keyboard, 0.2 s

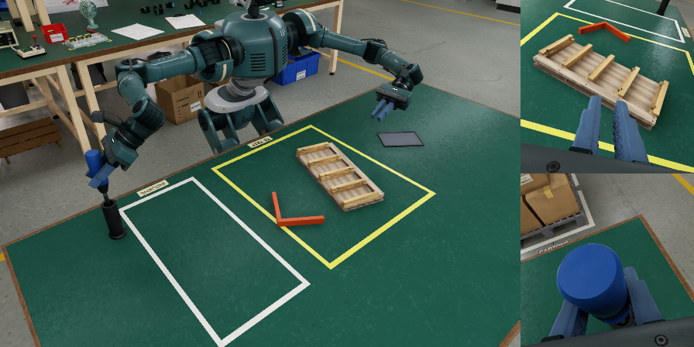R -413 575 756, -68 63 -37, -48 0 88, 35. L 387 627 1157, -66 42 -63, -69 0 72, 14. Base. Camera 1535, -1 60 80, 100 1 0

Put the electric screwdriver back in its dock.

R> d1 f26 x34
